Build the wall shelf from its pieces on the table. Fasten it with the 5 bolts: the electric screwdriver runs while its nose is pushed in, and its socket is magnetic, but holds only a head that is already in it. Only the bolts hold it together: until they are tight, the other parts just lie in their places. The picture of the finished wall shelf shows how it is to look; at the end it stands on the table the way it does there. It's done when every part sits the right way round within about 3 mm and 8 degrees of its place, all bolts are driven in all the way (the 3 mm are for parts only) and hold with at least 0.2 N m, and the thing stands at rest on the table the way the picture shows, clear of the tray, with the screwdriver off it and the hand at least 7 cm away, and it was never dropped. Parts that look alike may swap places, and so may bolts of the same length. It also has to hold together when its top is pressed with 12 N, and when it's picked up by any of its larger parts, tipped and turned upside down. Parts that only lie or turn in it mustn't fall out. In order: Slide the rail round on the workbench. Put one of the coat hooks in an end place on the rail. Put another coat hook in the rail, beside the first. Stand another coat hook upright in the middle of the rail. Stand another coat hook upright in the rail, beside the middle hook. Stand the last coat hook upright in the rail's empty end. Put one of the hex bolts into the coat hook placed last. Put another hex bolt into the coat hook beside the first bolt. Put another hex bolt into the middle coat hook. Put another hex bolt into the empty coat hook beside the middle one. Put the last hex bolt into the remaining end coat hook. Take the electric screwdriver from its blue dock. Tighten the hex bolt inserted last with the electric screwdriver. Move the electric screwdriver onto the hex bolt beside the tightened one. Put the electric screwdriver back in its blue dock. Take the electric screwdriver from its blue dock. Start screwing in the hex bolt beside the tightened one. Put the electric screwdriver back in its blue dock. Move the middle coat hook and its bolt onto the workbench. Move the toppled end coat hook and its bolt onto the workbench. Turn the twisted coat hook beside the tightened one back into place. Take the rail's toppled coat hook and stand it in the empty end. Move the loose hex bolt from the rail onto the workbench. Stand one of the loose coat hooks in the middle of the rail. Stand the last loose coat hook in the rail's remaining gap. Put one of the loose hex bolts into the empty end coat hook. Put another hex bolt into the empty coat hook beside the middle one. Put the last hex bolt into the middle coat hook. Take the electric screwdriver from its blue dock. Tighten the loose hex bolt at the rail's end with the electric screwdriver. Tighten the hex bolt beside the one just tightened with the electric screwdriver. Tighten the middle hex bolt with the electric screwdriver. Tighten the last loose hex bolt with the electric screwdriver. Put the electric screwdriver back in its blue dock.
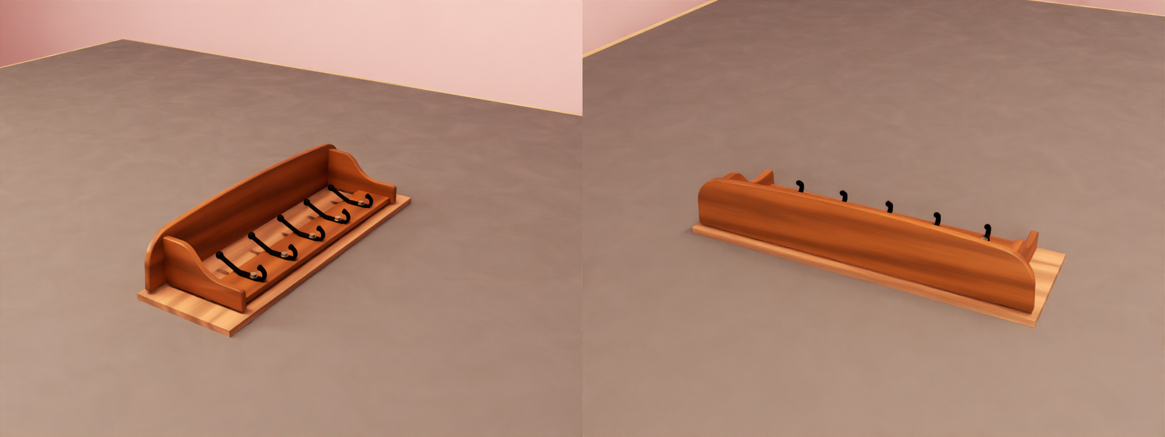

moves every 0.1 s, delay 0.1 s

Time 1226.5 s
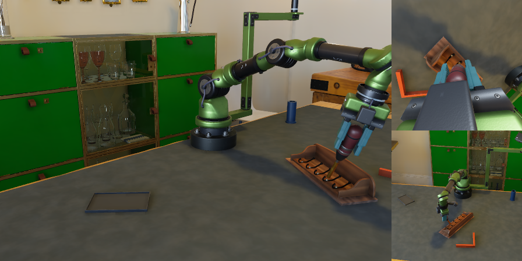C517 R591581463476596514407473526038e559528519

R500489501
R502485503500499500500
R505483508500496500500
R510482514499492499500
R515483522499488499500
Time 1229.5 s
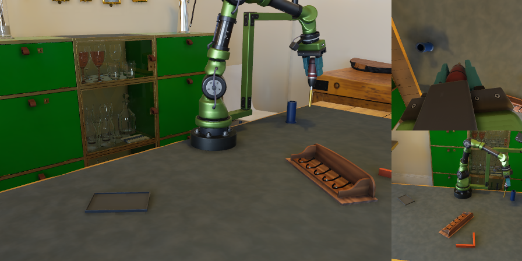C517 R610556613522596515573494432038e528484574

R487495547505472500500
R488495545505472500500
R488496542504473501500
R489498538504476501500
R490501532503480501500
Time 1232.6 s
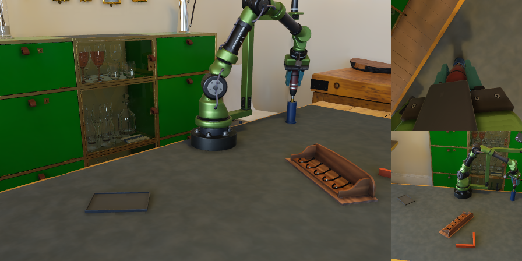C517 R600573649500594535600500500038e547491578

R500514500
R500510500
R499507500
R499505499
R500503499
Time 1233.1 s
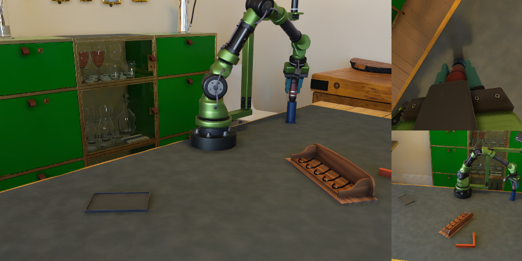C517 R600581649500594535600500500038e550493579

R501501500
hold
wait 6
R501500500500500500525
hold
hold
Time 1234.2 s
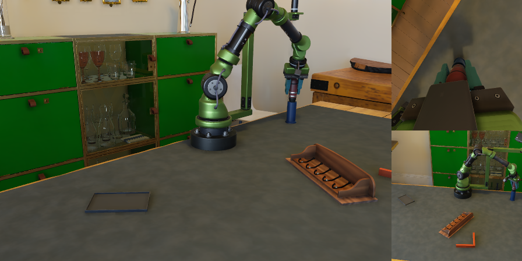C517 R600582649499594535600501500038e551493579

R500500500501500499500
hold
hold
hold
R500498500
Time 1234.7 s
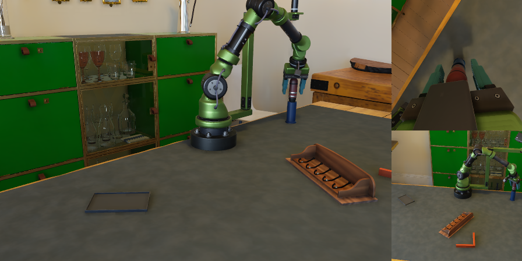C517 R600582649500593536600500500063e551493579

R500495499
R500490498
R500485497
R500480495
R500476494
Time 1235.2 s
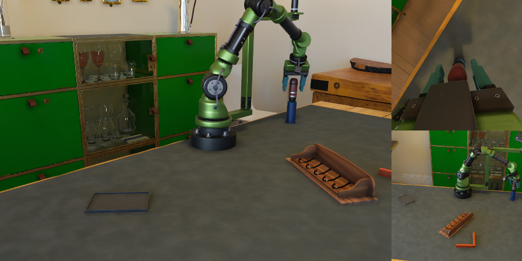C517 R600577648500593536600500500063e549492578

R500474494
R501474494
R501477495
R500481496
R499486497
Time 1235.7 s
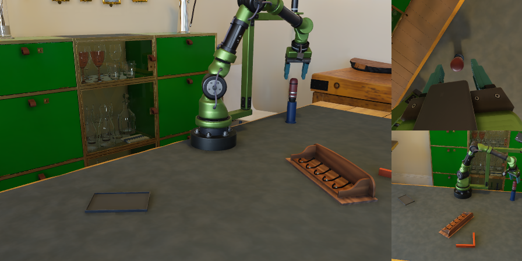C517 R600564645500593536600500500063e543489576

R500492498
R500496499
hold
R500500500
hold
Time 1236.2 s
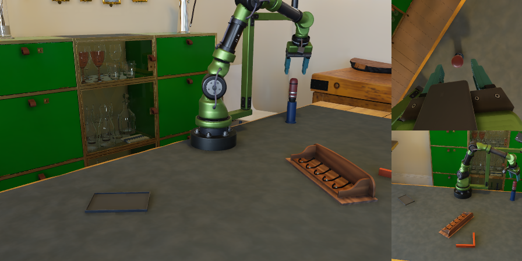C517 R600559644500593536600500500063e541488576

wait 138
R500500498499502500500
R501500495499504501500
R502501489498509503500
R503502481497515505500
R504503473496521506500
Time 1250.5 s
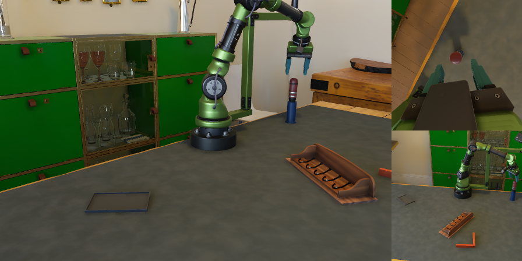C517 R600560641500594534600502493063e540487575

R505503466495527507500
R505503459493532509500
R505503454493536509500
R505504452493537509500
R505504451492538509500
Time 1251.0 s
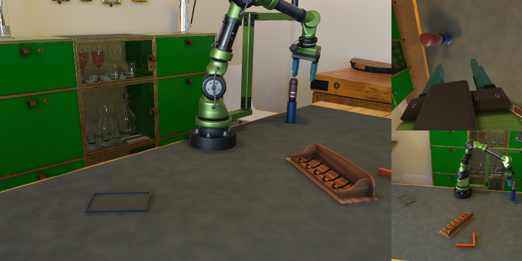C517 R603561621502597523580512441063e535486574

R504504450492538508500
R502503450492538507500
R501503450492538506500
R500503450492538506500
R499503451492538505500
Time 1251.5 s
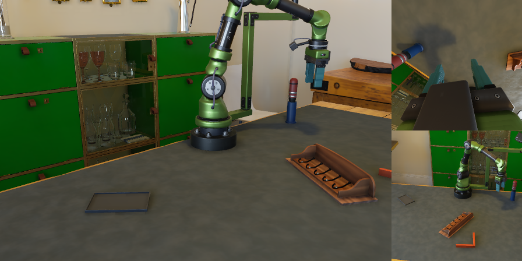C517 R605563590499600506510507401063e533485571

R499503450492538504500
R498504450491538504500
R496504450491538504500
R496503451490538503500
R495503452489538502500
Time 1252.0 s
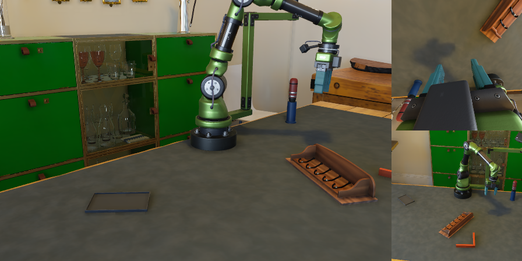C517 R605565565492600495446491416063e535486569

R494504452489538501500
R493504453489538501500
R492503454488538501500
R491503454488538501500
R491503455487537500500
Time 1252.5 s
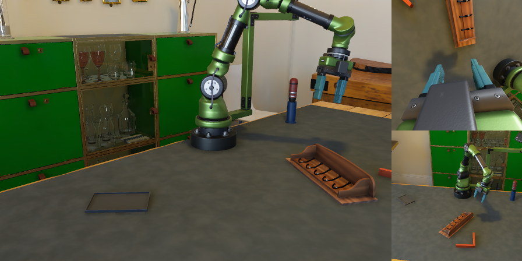C517 R601567536480596483404477486063e540488565

R491503457486537500500
R491503457485537500500
R490503458485536500500
R490503461485534499500
R490503466486531499500
